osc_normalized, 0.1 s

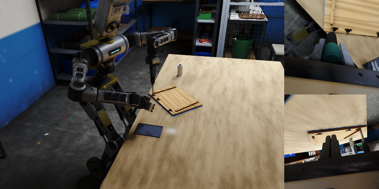R 448 -92 78, -1 76 -64, -100 4 5, 2. L 310 128 176, -1 1 -100, 83 -55 -1, 36. Base. Camera 1139 -1091 888, -52 69 -51, 81 59 -4

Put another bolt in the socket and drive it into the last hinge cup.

[-0.007, 0.095, 0.004, 0.160, -0.021, 0.008, 1.00, 0.000, 0.000, 0.000, 0.000, 0.000, 0.000, 0.53, 0.000, 0.000, 0.000]
